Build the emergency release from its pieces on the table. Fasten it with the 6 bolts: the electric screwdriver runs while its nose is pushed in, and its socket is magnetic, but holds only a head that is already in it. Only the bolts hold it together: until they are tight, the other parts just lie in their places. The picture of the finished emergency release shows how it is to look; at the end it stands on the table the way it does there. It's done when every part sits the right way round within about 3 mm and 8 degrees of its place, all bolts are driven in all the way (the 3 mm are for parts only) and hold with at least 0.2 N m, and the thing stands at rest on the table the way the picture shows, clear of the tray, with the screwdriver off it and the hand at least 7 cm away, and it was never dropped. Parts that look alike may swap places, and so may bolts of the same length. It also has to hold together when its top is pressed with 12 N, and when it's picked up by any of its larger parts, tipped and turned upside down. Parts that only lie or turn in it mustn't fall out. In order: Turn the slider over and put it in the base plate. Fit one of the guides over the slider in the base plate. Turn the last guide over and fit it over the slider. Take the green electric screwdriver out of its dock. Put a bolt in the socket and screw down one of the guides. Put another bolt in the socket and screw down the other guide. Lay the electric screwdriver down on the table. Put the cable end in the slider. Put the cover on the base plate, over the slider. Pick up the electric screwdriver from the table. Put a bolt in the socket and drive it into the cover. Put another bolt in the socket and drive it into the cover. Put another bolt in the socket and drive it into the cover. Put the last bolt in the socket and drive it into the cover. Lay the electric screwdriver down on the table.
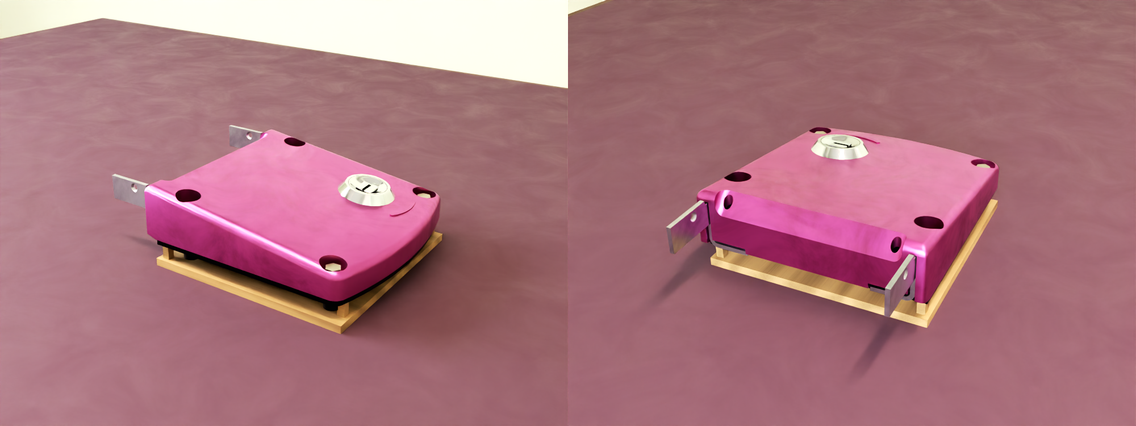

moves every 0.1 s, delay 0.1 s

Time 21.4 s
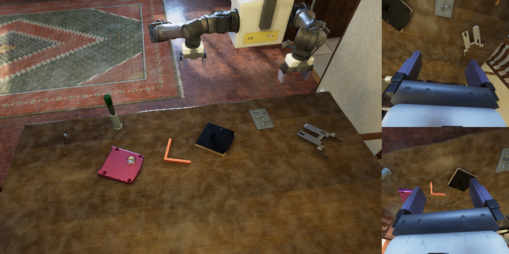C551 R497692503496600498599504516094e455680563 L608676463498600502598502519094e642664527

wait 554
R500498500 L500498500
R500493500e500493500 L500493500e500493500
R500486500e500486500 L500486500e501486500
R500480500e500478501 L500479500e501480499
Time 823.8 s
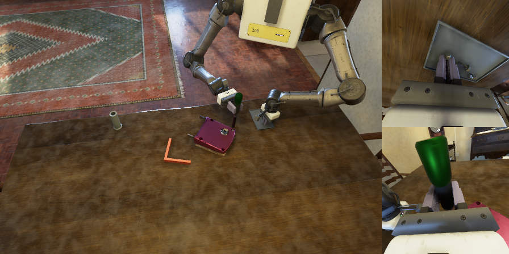C551 R555722459551501414414499449029e500736575 L599769484499600497456502590004e669690454

R500499499
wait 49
R500499500 L500499500
R500496499 L500498500
R501490498 L500495499
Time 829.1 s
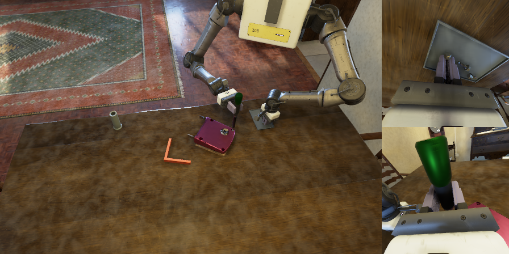C551 R555722459551501414414499449029e500736575 L599769485499600497456502590004e669690454

R501479497499500500500 L499488498499500501500
R503471495 L496481493496499504500
R505470491 L491476485492496509500
R509475487499500499500 L486475476488494515500
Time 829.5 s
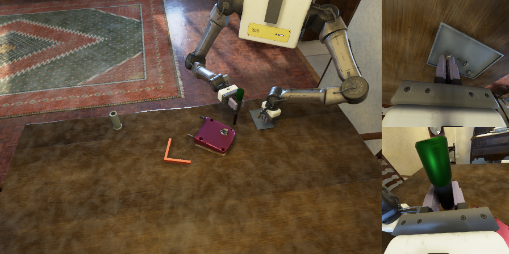C551 R556713457551501414414498449029e503737572 L598764483495600493455504589004e670687454

R512483483 L483476468485493519500
R515488482e515501476 L481479466483492521500
R515490481 L480481465483491522500
R514490481 L481484466483491521500
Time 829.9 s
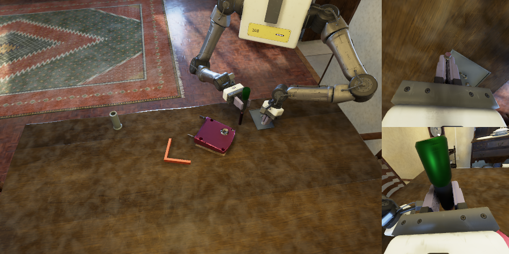C551 R562705449551500414414498449029e511738560 L589753468468589468442508581004e679686455

R515490481 L482486467483492520500
R515490481 L483488468483492520500
R515491482 L483489467483492521500
R515492482501500500500 L483491466483491521500
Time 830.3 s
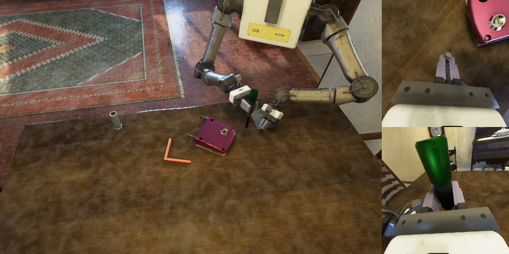C551 R567702442551500414414498449029e516738553 L582749456452570447432508573004e681690458

R515491482 L483492467482491522500
R514490481 L483494467482491522500
R514490482 L484497469483492521500
R513492483 L486498474485493518500
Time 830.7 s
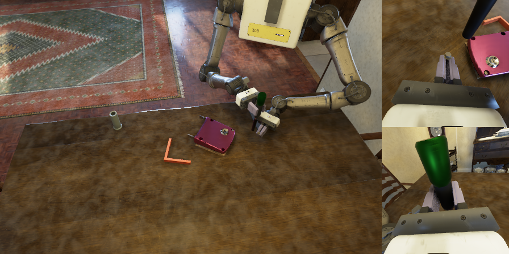C551 R574699434551500414414499449029e523736545 L575746442443538427422502562004e681701463

R512496485 L491498483490495512500
R509502488 L496498491494497506500
R506508493 L499498496
R502511497 L500499499499500501500
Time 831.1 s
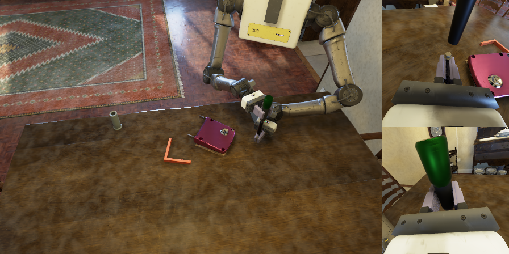C551 R578698428551500414414499449029e528734538 L572745436444519420418498557004e677708467

R500508500
R500503500
hold
hold
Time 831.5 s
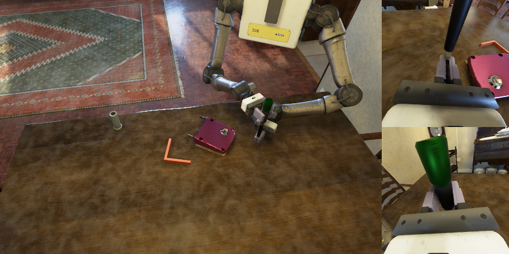C551 R578701428551500414414499449029e528734539 L571745436443519420418497557004e677708467

R500500500
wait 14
L500497499
L500495498
L501493498
L501494499
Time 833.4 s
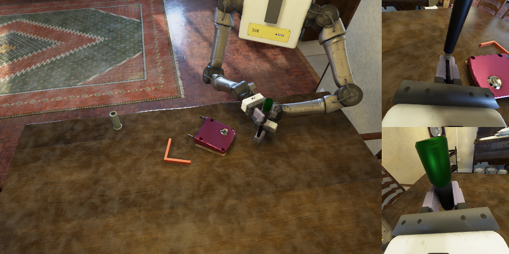C551 R578701428551500414414499449029e528734539 L571744435443519420418497557004e678708467

L500495500
L500496499
L500495499
L500495499
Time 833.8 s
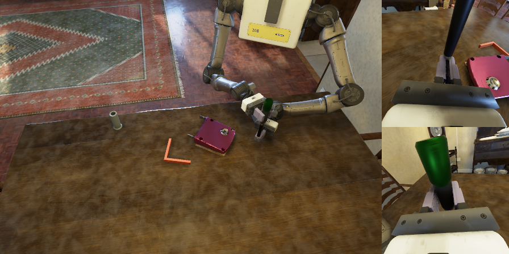C551 R578701428551500414414499449029e528734539 L572742435443519420418497557004e678707466

hold
L500496500
hold
L500497501
